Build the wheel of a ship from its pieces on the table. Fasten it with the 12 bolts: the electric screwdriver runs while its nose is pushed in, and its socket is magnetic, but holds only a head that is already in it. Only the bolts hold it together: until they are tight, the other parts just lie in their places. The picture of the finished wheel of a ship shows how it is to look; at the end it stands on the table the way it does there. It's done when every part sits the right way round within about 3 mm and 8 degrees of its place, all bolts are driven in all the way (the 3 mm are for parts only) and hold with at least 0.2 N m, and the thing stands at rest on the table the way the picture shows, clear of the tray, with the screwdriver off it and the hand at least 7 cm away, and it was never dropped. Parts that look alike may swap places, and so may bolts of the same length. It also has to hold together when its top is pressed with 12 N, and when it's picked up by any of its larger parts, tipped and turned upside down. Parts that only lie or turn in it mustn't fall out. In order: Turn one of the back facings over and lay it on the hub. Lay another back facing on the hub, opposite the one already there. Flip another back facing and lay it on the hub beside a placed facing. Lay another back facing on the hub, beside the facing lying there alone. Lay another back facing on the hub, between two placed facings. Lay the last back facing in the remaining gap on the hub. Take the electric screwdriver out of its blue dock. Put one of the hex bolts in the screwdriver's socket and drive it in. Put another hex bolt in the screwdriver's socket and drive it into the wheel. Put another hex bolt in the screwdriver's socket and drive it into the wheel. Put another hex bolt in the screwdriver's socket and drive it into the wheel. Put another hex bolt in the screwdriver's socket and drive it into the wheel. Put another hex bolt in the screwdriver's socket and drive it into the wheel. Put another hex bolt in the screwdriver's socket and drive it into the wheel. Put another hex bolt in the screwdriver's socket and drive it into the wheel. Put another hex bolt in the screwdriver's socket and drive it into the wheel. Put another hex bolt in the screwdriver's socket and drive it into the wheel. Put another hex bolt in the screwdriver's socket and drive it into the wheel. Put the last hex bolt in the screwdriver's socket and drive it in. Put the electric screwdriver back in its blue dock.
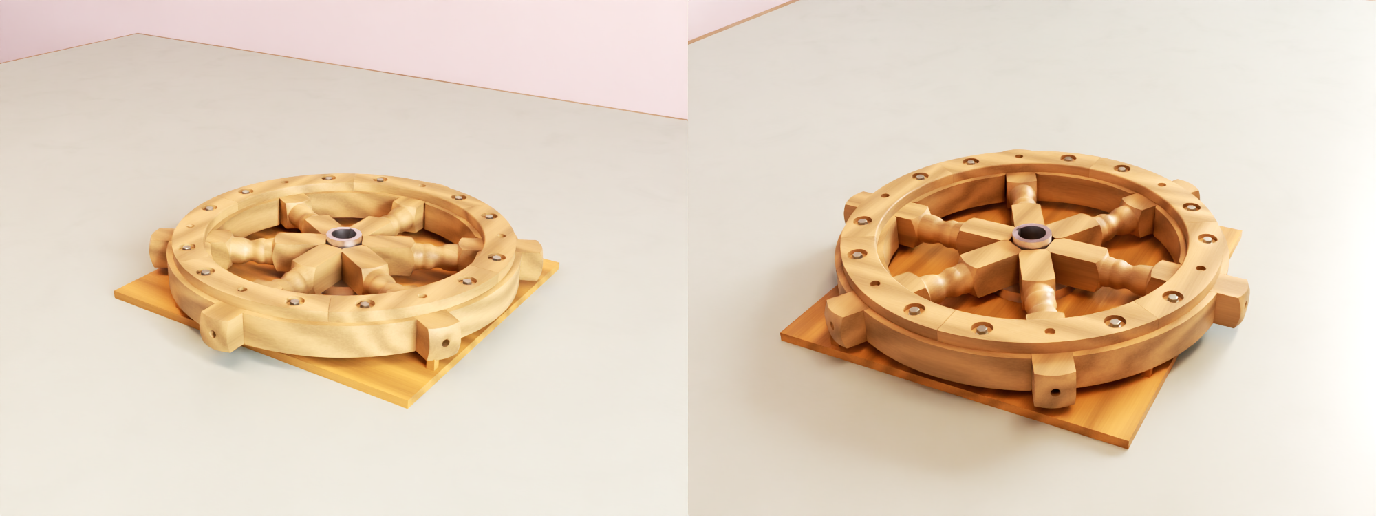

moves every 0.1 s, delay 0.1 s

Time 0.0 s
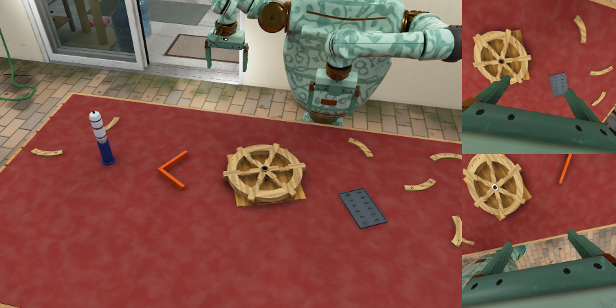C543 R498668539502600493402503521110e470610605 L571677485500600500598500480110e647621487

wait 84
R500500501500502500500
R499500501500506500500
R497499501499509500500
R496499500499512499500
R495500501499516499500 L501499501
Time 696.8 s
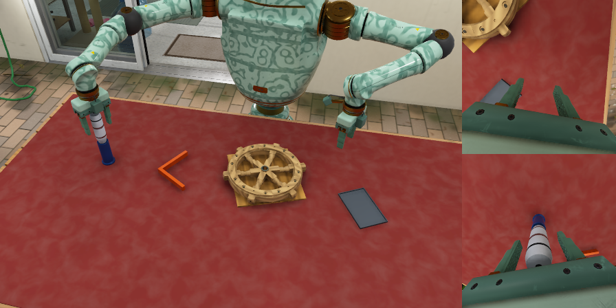C543 R389706505493600501568504574072e411643575 L596718495501600501564499577060e660643527

R501463501
R501461501
R500463501
R500469500
R500479500
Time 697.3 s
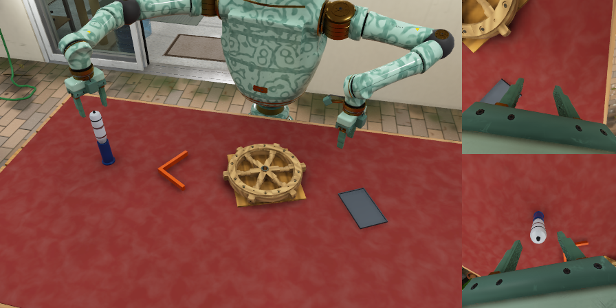C543 R389687505493600501568504574072e410634576 L596717495501600500564499577060e660643527

R500488500
R500494500
hold
hold
hold
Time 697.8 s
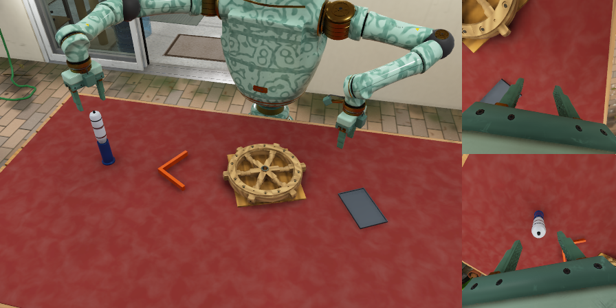C543 R389682505493600501568504574072e411631576 L596717495501600501564499577060e660643527

hold
hold
hold
hold
hold
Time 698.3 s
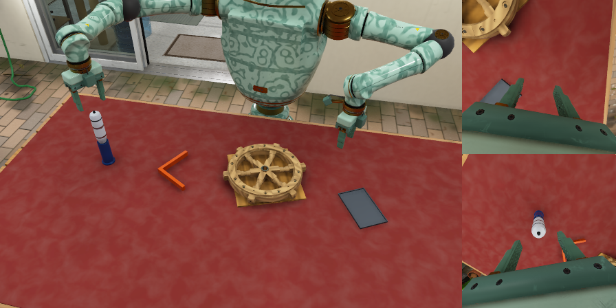C543 R389682505493600501568504574072e411631576 L596717495501600500564499577060e660643527

hold
hold
hold
hold
hold
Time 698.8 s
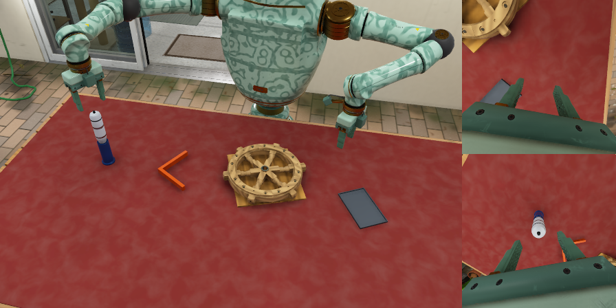C543 R389682505493600501568504574072e411631576 L596717495501600500564499577060e660643527

done
